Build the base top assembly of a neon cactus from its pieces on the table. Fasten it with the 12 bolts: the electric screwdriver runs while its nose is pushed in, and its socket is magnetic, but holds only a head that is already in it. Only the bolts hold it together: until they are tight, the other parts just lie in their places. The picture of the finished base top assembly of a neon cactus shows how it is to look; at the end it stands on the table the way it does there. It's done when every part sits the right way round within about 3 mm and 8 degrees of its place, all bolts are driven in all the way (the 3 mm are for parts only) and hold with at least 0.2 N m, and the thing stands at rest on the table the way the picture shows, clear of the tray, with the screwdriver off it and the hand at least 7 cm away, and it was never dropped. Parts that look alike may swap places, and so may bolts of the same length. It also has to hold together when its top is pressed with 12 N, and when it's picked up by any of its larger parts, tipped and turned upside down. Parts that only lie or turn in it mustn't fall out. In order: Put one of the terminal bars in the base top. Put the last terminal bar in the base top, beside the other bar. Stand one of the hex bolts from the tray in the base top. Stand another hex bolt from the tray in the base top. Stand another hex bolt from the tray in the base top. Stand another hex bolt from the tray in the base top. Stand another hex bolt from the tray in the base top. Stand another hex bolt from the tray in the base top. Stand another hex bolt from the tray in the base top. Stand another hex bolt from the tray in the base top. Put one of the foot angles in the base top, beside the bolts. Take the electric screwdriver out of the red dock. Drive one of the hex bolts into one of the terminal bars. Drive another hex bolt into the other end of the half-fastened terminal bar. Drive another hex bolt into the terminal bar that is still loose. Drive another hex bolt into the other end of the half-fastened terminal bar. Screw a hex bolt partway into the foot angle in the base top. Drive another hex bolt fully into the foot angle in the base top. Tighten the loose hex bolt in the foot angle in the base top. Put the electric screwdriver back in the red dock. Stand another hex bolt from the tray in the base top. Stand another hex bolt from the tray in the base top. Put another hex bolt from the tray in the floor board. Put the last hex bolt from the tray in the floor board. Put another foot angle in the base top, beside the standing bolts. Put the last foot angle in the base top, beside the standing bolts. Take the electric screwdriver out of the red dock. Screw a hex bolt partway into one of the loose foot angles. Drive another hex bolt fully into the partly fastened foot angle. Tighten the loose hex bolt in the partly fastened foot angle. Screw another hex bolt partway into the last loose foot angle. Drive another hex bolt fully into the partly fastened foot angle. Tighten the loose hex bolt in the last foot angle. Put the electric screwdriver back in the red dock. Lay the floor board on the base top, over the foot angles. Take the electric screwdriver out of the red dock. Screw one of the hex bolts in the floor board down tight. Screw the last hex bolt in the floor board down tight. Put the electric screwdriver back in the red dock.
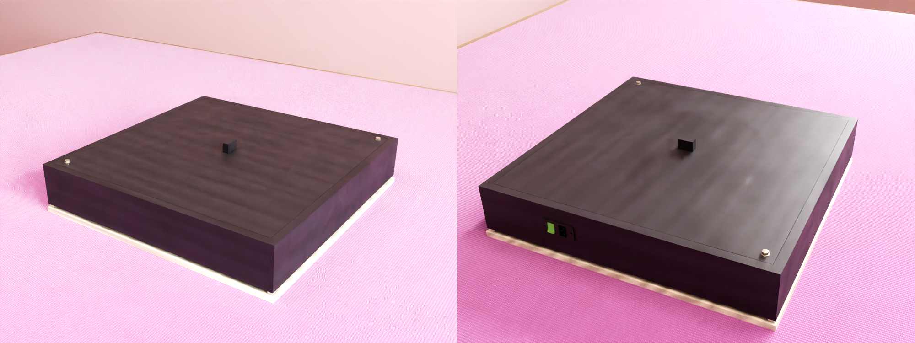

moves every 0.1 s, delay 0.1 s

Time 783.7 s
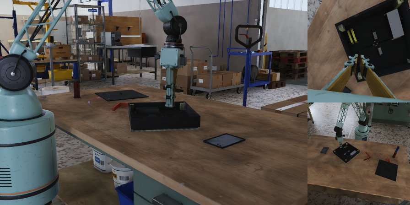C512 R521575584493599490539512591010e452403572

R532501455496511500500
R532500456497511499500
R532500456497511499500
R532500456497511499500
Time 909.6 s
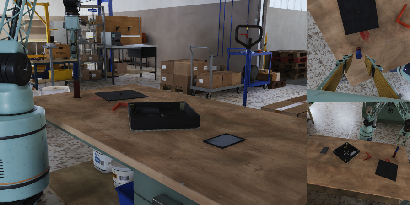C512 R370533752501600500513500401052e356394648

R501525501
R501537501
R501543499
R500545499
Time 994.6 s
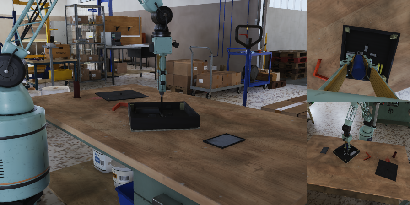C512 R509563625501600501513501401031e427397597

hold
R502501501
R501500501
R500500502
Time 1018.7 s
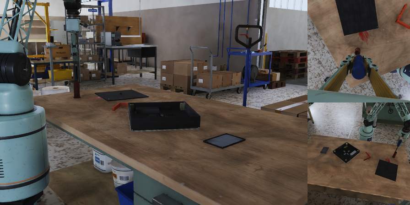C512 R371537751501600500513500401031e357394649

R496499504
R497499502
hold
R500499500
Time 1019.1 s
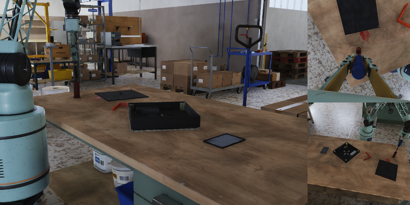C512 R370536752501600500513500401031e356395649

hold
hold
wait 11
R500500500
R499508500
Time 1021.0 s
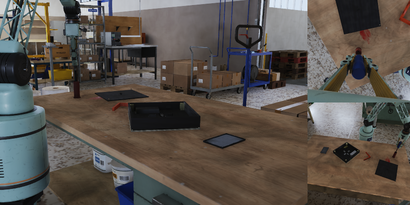C512 R370548752501600500513500401031e357398655

R501535500
R500529499
R500521499
R500515499
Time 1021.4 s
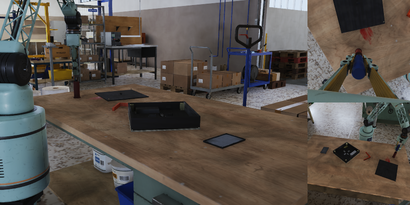C512 R370561752501600500513500401031e358402661

R500512500
R499510500
R499509500
R500507500
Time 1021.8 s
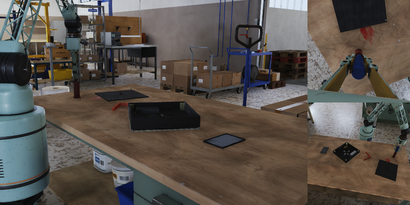C512 R370567752501600500513500401031e358404664

R500505500
R500502500
hold
hold
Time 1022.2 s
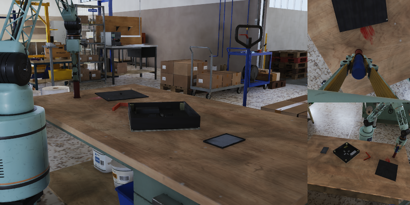C512 R370568752501600500513500401031e358404665

hold
hold
hold
R500501500500500500521
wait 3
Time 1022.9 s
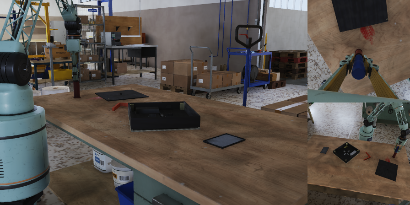C512 R370568752500600500513500401049e358405665

hold
R500500500
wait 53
R500498500
R500490500
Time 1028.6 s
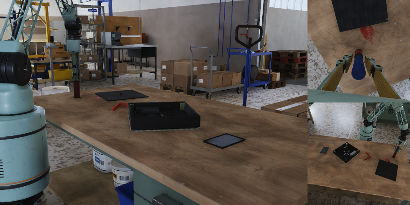C512 R370568752501600500513500401052e358404665

R500478500
R500464501
R500455501
R500450500
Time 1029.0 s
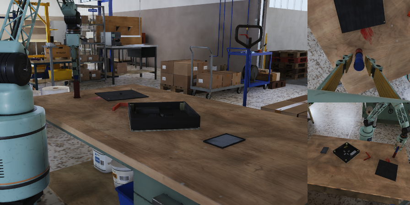C512 R370554752501600501513501401052e357399657

R501448499
R501448498
R503452499499502500468
R515473504499508500500
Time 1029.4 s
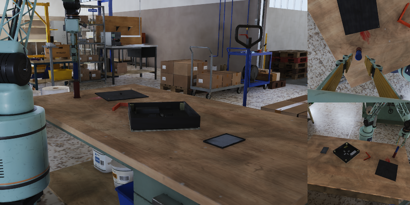C512 R371532752501600502512501401052e356393647

R529497508499514500500
R537521512499517501500
R537532512499518500500
R538537511500519500500
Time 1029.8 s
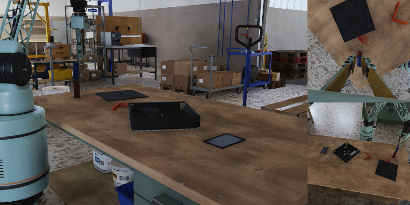C512 R385537756500600500488500401020e363398653

R538538510500519499500
R540537509501519499500
R539538510501518499500
R539537510501518498500
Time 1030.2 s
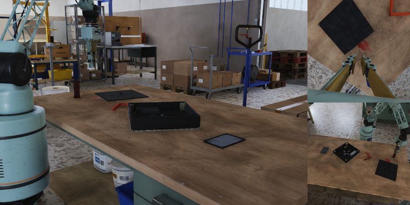C512 R401552760499600499461499408020e373406664

R538537511501518498500
R538537511501518498500
R538537510501519498500
R538538510501519499500
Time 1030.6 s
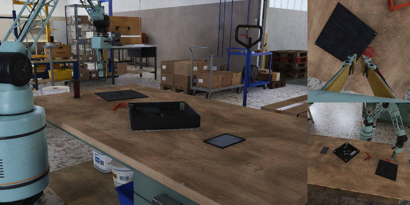C512 R417568765500600498437498422020e384417674

R539536509502518499500
R538535509502518498500
R536533509501517498500
R531530508501515498500
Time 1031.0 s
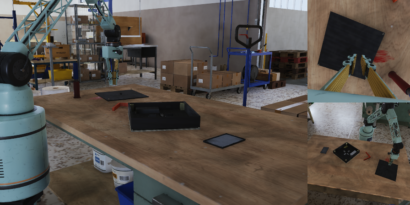C512 R433583769499600498419498442020e395429682

R524524506501512498500
R515515505502507498500
R510509504502504498500
R506505502501503499500
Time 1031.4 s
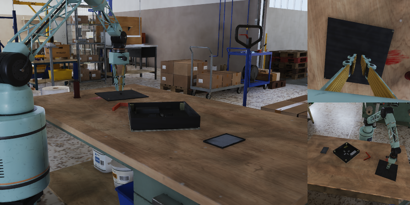C512 R441590771500600499412499452020e400436686

R504503501
R502502501
hold
R500500500
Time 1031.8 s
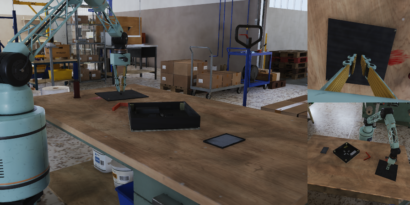C512 R442591771500600499411500454020e401437686

hold
hold
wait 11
R500502500
R500507501500501500500
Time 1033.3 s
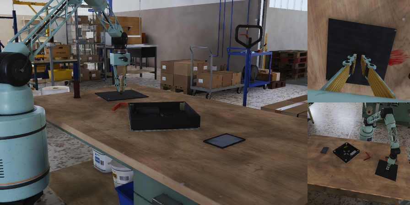C512 R442591771500600499411500453020e401436686

R501512502
R501511501
R500508500
R499506500
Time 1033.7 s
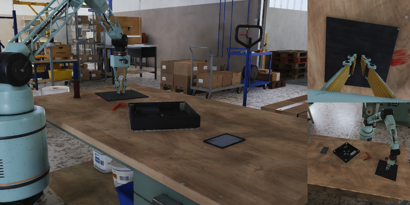C512 R442595772500600499411500454020e402439688

R500505500
R500502500
hold
hold
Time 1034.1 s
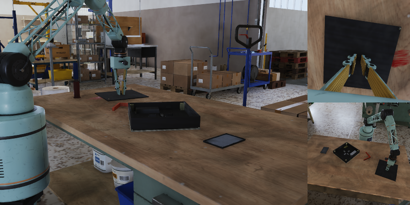C512 R442597772500600499411500454020e402440688

hold
hold
hold
R500500500500500500480
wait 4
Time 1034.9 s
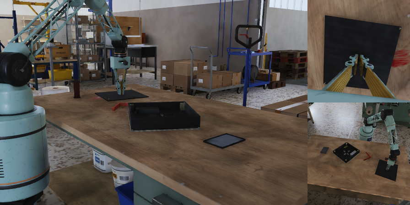C512 R442597772500600499411500454007e402440688

hold
hold
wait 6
R500498500
R500490500
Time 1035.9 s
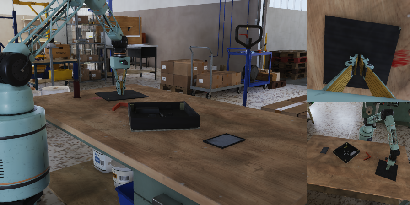C512 R442597772500600499411500454007e402439688

R500482500
R500480500
R500485500
R500491500
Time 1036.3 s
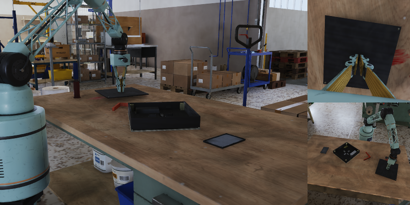C512 R442591772500600500411500454007e401436686

hold
hold
hold
hold
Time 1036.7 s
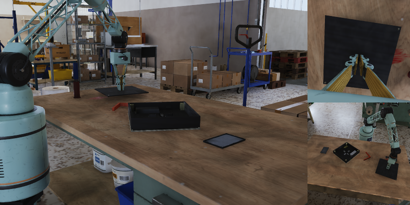C512 R442590772500600499411500454007e401436686

hold
hold
hold
hold
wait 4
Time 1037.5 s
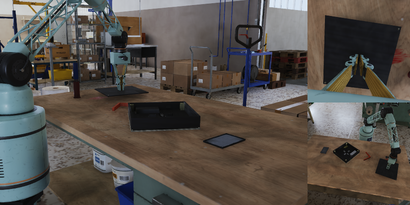C512 R442590772500600499411500454007e401436686

hold
hold
hold
hold
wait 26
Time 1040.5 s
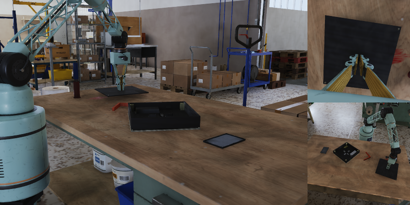C512 R442590772500600499411500454007e401436686

hold
hold
hold
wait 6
R502493495500499500500
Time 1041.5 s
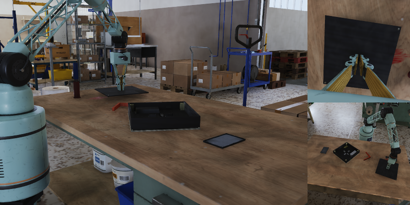C512 R442590772500600499411500454007e401436686

R505485488500497500500
R510482477501495500500
R515486466500493500500
R517491460499492500500
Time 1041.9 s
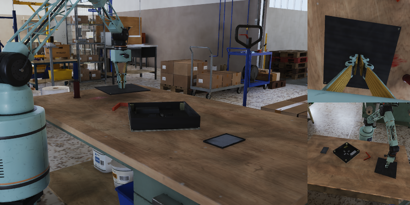C512 R446584762501600501415501447007e402428678

R517493460498491500500
R517495460498491500500
R517494459498492500500
R517494458498492500500
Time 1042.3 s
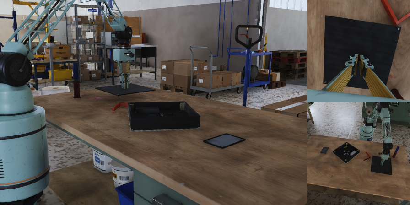C512 R453582745501600501423501436007e406421667

R518494458498491500500
R518495459498491500500
R518494459498492500500
R517495458498492500500
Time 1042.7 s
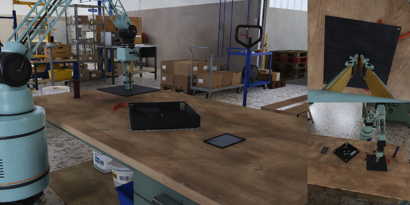C512 R461580727500600501432501426007e410414657

R517495457499491500500
R518494458499491499500
R518492459498492499500
R517493459498492500500
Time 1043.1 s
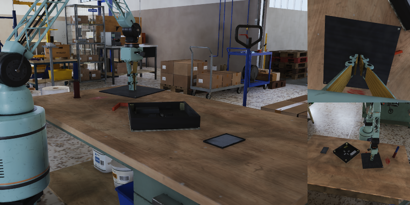C512 R468578708501600501443501418007e413409646

R517495459498492500500
R518495459498492500500
R517494459498491500500
R517494459499491499500
